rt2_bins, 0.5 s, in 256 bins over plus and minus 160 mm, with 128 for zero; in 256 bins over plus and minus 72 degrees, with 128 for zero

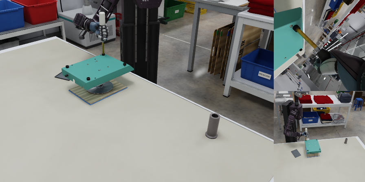R 388 -318 249, 100 3 -8, -5 99 -14, 0, tips 29 53 86, 17 31 58, 5 30 58, -8 26 55, -18 25 53. Base. Camera 1664 -489 705, -83 22 -51, 25 97 1

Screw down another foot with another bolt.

0 128 127 142 128 128 128 255 128 128 128 128 128 127 128 128 128 128 128 128 128 128 129 128 128 128
